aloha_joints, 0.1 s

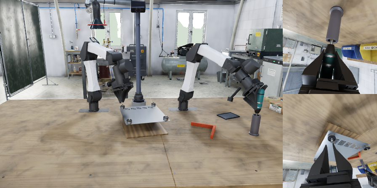R joints 44 -9 112 56 89 -3, 259 -107 127, 25 26 -93, -73 68 0, 18. L joints -38 10 101 19 83 -5, 445 576 144, 67 37 -64, -49 87 -1, 33. Camera 1451 -45 502, -96 4 -27, 4 100 0
[-0.655, 0.169, 1.766, 0.332, 1.455, -0.087, 0.44, 0.769, -0.158, 1.948, 0.984, 1.555, -0.049, 0.24]

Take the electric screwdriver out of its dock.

[-0.655, 0.165, 1.643, 0.455, 1.458, -0.087, 0.31, 0.678, -0.170, 1.936, 1.011, 1.557, -0.039, 0.24]
